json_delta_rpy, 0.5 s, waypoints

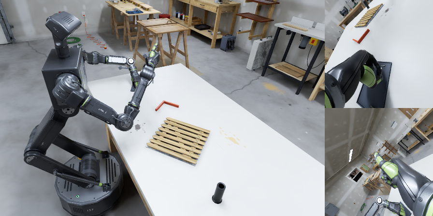R 492 106 440, -27 96 11, 96 25 15, 0, tips 66 94 79, 22 35 64, 5 32 58, -12 29 53, -27 35 68. L 434 379 10, -3 -8 -100, -35 94 -6, 0, tips 18 -39 106, 19 -53 107, 7 -44 69, -10 -41 61, -22 -40 56. Base. Camera 262 -1163 942, 21 78 -59, 97 -23 4

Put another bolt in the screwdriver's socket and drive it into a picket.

{"right": {"position": {"x": 0.0, "y": 0.2, "z": 0.3}, "rotation": {"roll": -0.2, "pitch": -0.1, "yaw": 0.0}, "thumb": {"thumb_x": -1.7, "thumb_y": 0.9, "thumb_z": 0.0}, "index": {"index_x": 0.2, "index_y": 2.3, "index_z": -3.8}, "middle": {"middle_x": -0.1, "middle_y": 4.1, "middle_z": -1.8}, "ring": {"ring_x": 0.1, "ring_y": 2.6, "ring_z": -2.7}, "little": {"little_x": -0.3, "little_y": 0.6, "little_z": -2.5}}, "left": {"position": {"x": 19.6, "y": -41.2, "z": 20.0}, "rotation": {"roll": -14.6, "pitch": 0.3, "yaw": 12.0}, "thumb": {"thumb_x": 0.0, "thumb_y": -0.6, "thumb_z": -0.3}, "index": {"index_x": 0.2, "index_y": 1.3, "index_z": -0.5}, "middle": {"middle_x": 0.0, "middle_y": -0.1, "middle_z": -0.3}, "ring": {"ring_x": -0.4, "ring_y": -0.3, "ring_z": -0.7}, "little": {"little_x": 0.3, "little_y": 0.0, "little_z": 0.1}}}
